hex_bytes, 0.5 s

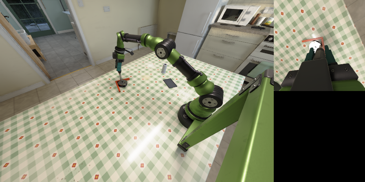R -149 394 621, -24 96 -12, -37 3 93, 37. Camera 547, 0 73 69, 100 0 0

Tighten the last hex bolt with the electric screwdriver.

80F8107C8800800800FFF
